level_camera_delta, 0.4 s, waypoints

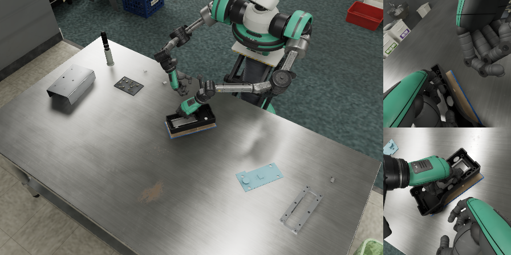R -13 1212 1263, 83 54 15, -30 66 -69, 15, tips 17 26 106, 17 69 108, 6 43 74, -10 40 66, -22 39 60. L -26 1292 1149, -1 99 14, 96 -3 28, 22, tips 17 -21 106, 17 -72 108, 6 -43 74, -10 -40 66, -21 -39 60. Base. Camera 1349, 0 77 63, 100 1 0

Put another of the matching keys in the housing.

R500500500500500500501t500500500i500500500m500500500r500500500l500500499 L501466500500500500483t501492498i501509497m500500498r500500498l500500498 B500500500
